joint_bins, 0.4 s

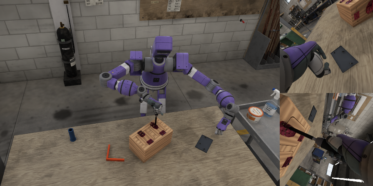R joints 117 51 -96 126 20 -35 -9, 561 -33 304, 94 5 -33, -7 100 -7, 0, tips 64 96 78, 21 30 72, 6 27 61, -11 24 56. L joints 70 59 -28 64 90 -72 -52, 555 443 131, -1 0 -100, -76 65 1, 7, tips 17 -31 107, 18 -63 107, 7 -43 74, -10 -40 66. Torso joints 417. Base. Camera 1593 -203 1386, -76 3 -64, 1 100 3

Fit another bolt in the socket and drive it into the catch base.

128 126 129 129 128 126 128 0 128 128 128 128 128 128 128 128 128 128 128 128 128 128 128 128 128 128 128 18 128 128 128 128 128 128 128 128 128 128 128 128 128 128 128 128
